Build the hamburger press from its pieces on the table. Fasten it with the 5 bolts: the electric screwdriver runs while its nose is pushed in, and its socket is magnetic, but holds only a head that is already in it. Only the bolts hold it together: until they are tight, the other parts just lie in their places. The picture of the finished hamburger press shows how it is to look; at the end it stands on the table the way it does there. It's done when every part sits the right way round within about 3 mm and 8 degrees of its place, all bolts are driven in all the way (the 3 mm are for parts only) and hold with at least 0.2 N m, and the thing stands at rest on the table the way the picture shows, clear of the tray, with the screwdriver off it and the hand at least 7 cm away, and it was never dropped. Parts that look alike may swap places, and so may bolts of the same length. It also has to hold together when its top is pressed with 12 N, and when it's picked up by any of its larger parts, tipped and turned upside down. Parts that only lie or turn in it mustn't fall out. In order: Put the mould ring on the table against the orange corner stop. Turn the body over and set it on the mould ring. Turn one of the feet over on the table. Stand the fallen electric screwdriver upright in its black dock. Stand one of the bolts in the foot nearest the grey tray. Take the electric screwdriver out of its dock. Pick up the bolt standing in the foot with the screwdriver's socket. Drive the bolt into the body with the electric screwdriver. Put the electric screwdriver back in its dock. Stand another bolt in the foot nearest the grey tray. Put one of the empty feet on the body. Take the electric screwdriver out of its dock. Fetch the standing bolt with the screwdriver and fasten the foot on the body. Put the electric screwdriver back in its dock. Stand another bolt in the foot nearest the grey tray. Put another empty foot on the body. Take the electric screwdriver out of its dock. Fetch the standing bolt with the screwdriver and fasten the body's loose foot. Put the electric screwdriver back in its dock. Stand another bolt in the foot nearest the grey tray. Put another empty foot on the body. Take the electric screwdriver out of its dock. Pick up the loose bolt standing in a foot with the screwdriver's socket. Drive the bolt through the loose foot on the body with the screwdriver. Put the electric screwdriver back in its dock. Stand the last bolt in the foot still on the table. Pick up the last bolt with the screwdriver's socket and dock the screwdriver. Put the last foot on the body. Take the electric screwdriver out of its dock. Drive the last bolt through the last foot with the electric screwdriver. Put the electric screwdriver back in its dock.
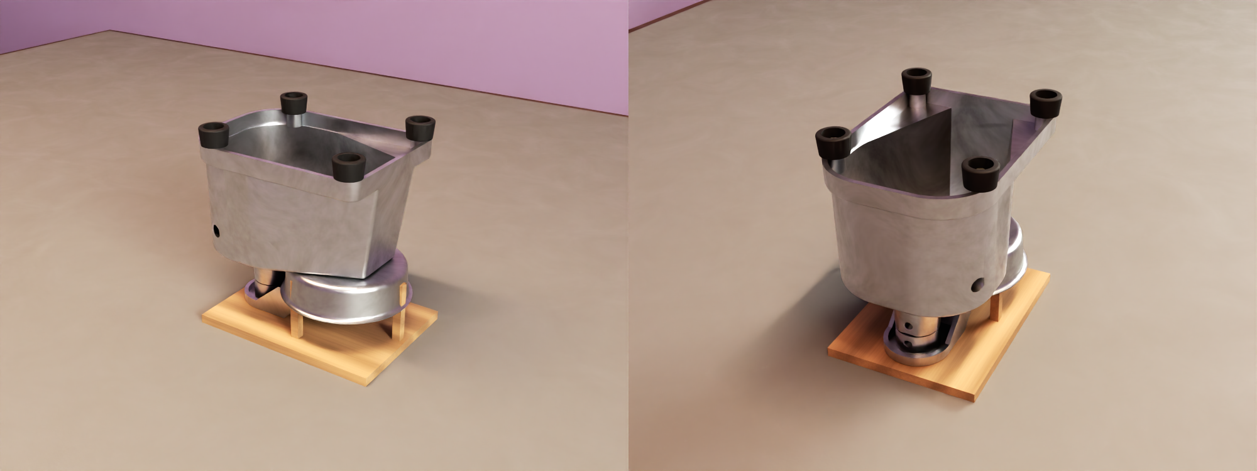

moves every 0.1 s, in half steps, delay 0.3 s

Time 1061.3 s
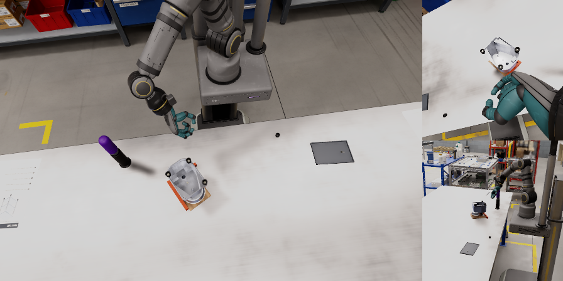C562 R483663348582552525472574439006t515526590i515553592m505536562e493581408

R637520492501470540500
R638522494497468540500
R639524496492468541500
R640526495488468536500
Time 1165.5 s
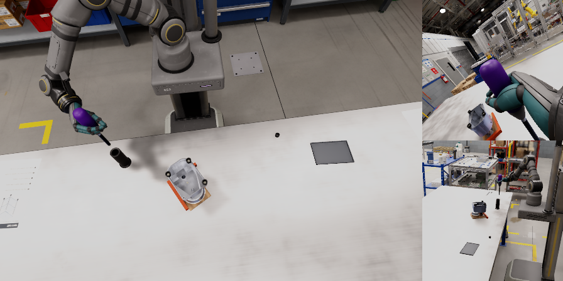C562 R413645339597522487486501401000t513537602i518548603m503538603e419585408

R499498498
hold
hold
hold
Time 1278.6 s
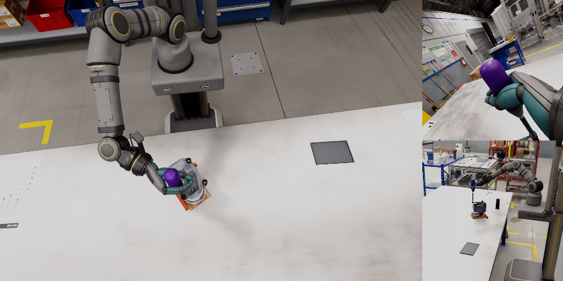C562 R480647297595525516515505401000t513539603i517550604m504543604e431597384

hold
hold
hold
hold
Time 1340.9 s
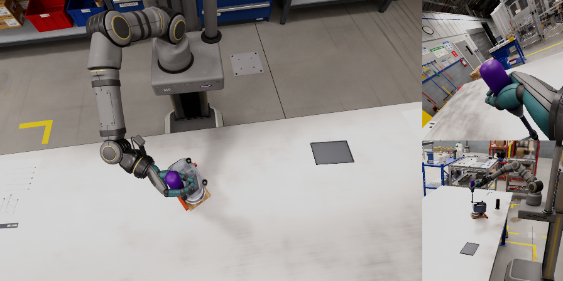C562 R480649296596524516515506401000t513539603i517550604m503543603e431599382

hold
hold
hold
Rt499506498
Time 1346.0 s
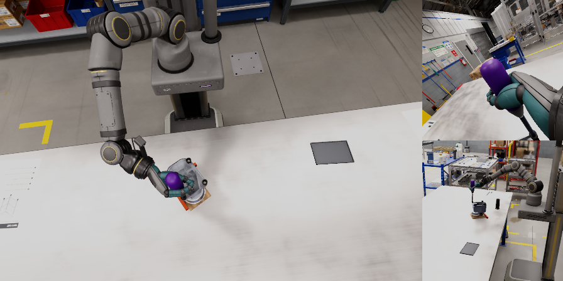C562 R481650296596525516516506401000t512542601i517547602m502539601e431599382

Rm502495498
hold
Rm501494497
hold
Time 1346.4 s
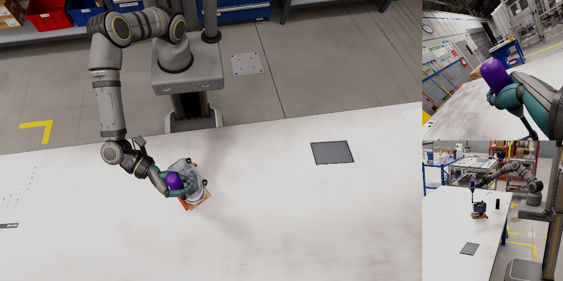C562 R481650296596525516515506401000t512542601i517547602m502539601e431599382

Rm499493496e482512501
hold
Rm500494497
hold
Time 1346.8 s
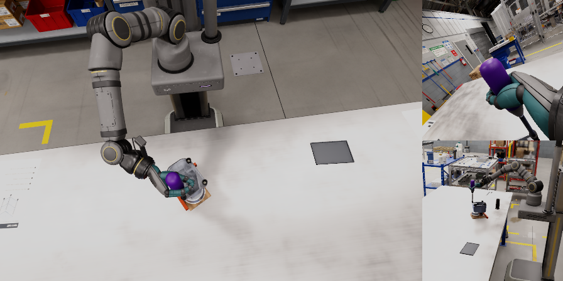C562 R481650296595525516515506401000t514542602i517547602m505539602e431599382

hold
R497508499
hold
hold
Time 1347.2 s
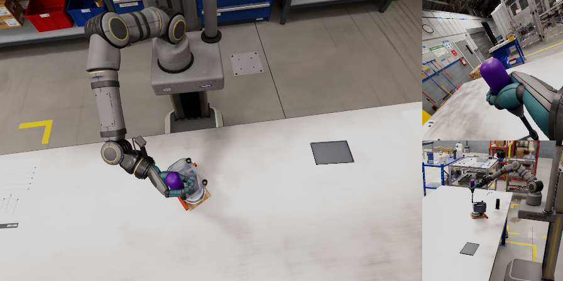C562 R481650296595525517516506401000t513542602i517547602m504539602e429600382

hold
R499510498
hold
Rm500495497
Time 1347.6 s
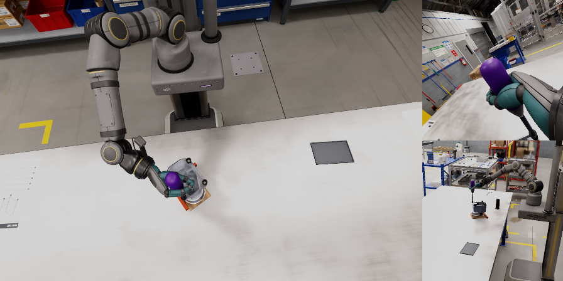C562 R481650296596525516515506401000t513542602i517547602m504539602e429600382

hold
R499508498
hold
hold
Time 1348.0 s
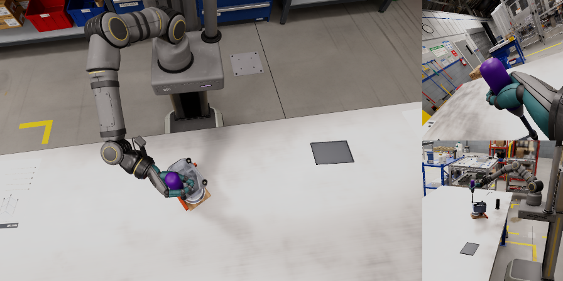C562 R481650296596525516515506401000t513542602i517547602m504539602e429600382

R500510500
hold
Rm500496498
hold
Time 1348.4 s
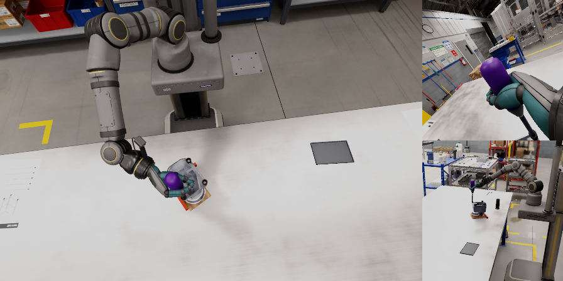C562 R481650296596525516516506401000t513542602i517547602m504539601e429600382

hold
hold
hold
R497508499
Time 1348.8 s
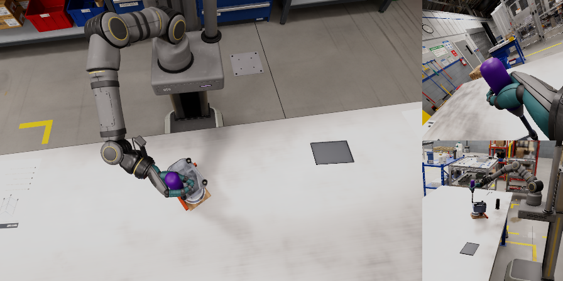C562 R481650296596525516515506401000t512542602i517547602m503539601e429600382

Rm502497499
hold
Rm501496498
Rm500494497
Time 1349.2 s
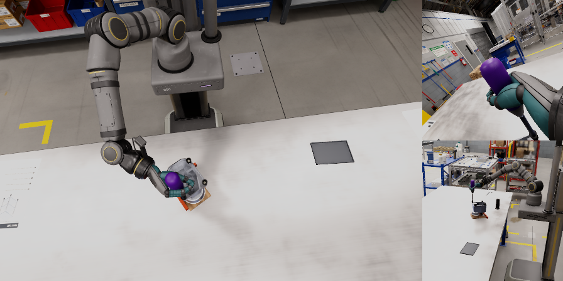C562 R481650296596525516515506401000t512542601i517547602m502539601e429600382

hold
Rm501496498
hold
hold
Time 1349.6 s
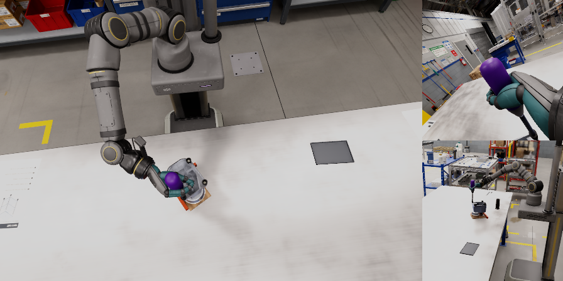C562 R480650296596525516515506401000t512542601i517547602m503539602e429600382

R499502498m500495498
R499496498
R499492498
R500492500t506528482m501496498
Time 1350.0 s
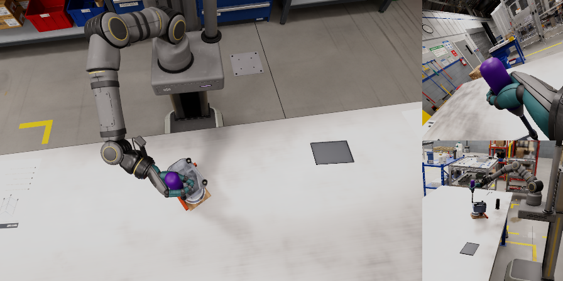C562 R481650296596525516515506401000t513542602i517547602m504539602e429600382

hold
R500498500
R500502500
R500508500499500498500
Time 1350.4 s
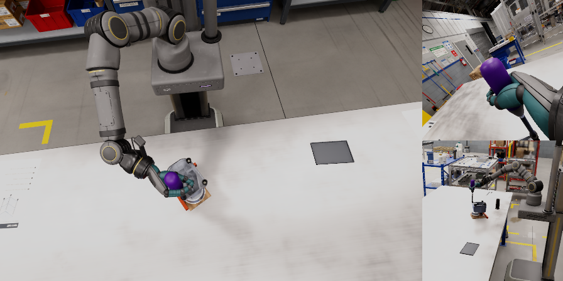C562 R481649296596524516515506401000t512542601i517547602m503539602e429600383

R500514500
R500518500499500498500
hold
hold
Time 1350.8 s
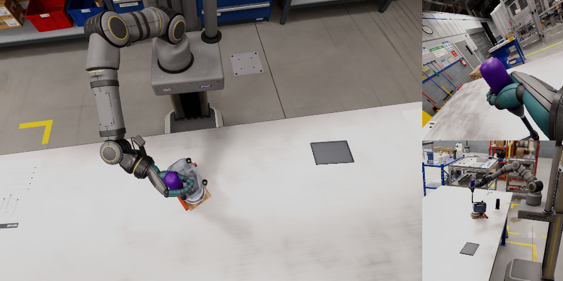C562 R481649296596524516515506401000t512542601i517547602m503539602e429600383

hold
R499510498501500497500
hold
hold
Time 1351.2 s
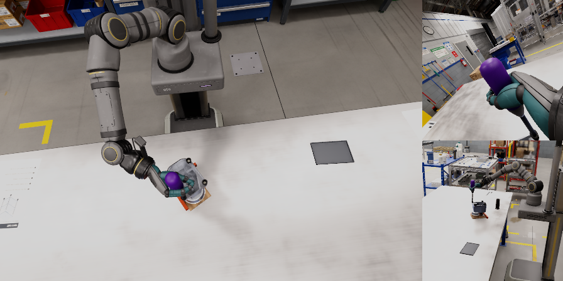C562 R481650296596524516515505401000t512542601i517547602m503539602e429600382

hold
hold
hold
hold
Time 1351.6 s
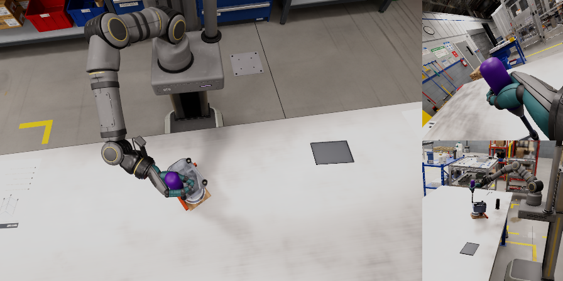C562 R481650296596524516516505401000t512542601i517547602m504539602e429601382

hold
hold
hold
hold
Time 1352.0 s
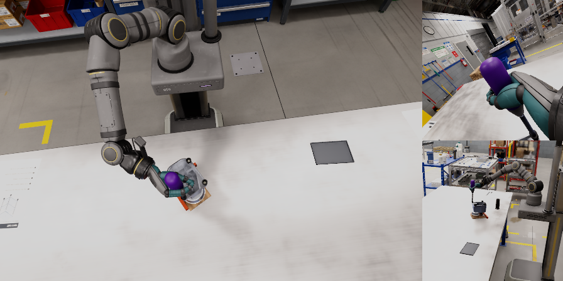C562 R481650296596524516516505401000t512542601i517547602m504539602e429601382

hold
hold
hold
R499508498
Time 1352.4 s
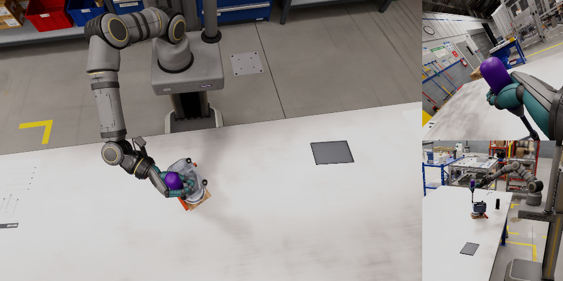C562 R481650296596524516516505401000t512542601i517547602m504539602e429601382

hold
hold
hold
hold
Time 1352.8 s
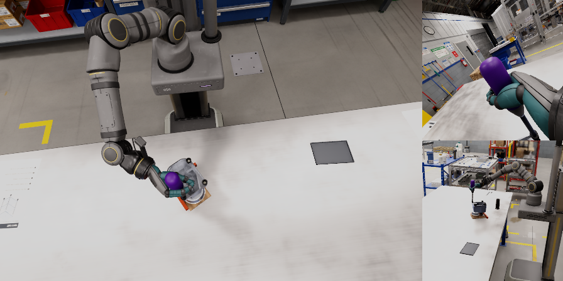C562 R481650296596524516516505401000t512542601i517547602m504539602e429601382

hold
hold
hold
hold
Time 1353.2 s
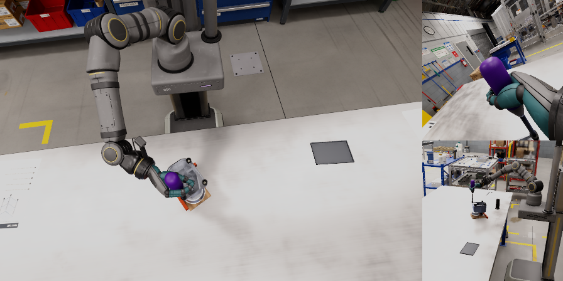C562 R481650296596523516516505401000t512542601i517547602m504539602e429601382

R500508500
hold
hold
hold
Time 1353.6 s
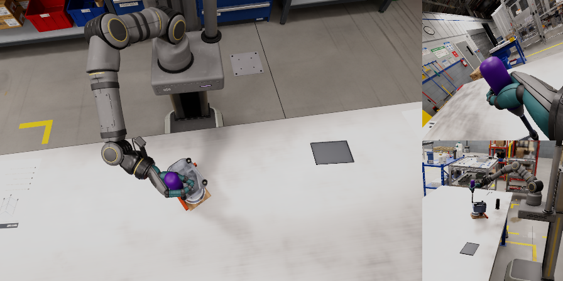C562 R481651296596523516516505401000t512542601i517547602m504539602e429601382

hold
Re489512501
hold
hold
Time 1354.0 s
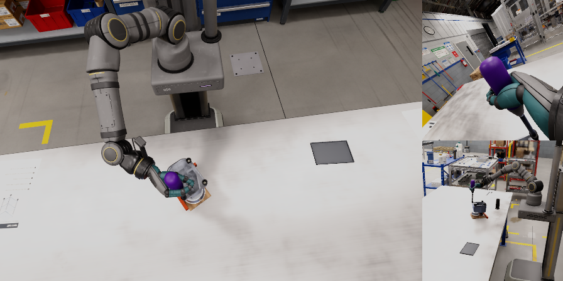C562 R481651296596523516516505401000t512542601i517547602m504539602e429601382

Rt506528482
Rt506531478i499483492m501494496
hold
Rt506530479m501495497
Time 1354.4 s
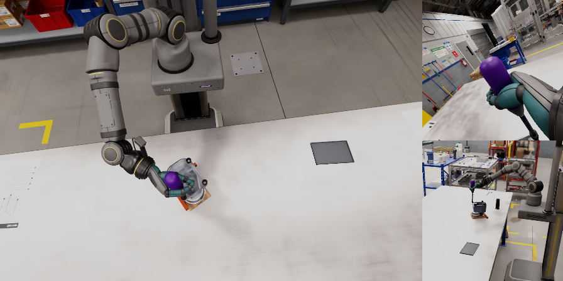C562 R481651296596524516516505401000t512542601i517547602m504539602e428602383

R499502498
R499496498t506528481
R499492498
R499492498
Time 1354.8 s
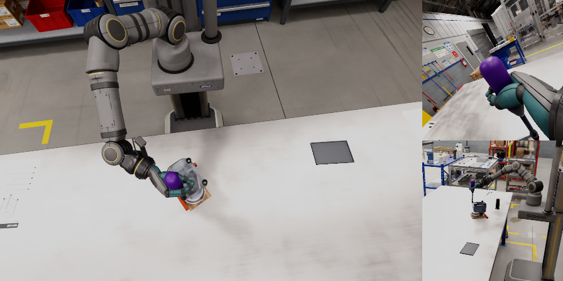C562 R481651296596523516516505401000t512544600i519546602m503538601e428602383

R499494498
hold
R500502500
R501508502499500498500
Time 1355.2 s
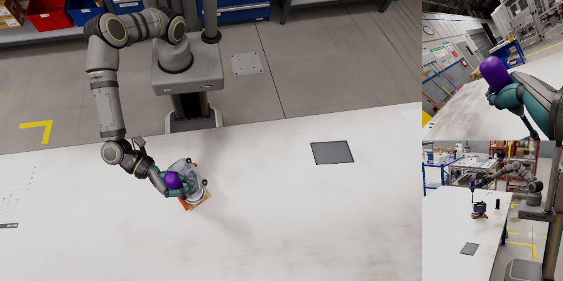C562 R481650296596523516515505401000t513544600i520546602m504538601e428601383

R500514500
R499518498498500496500i497483491
R499516498
hold
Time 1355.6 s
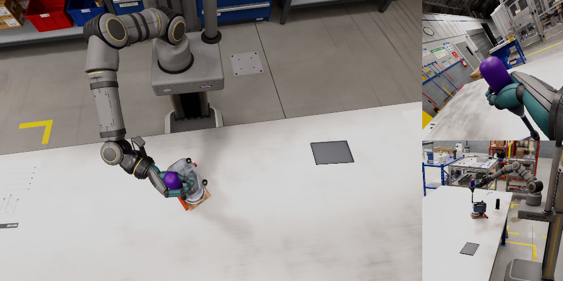C562 R481650296596522516515506401000t513544600i520546602m504538601e428601383

R497512499t506528481
Ri499481491
R499512494506500499500
R501510488510500497500i499481490
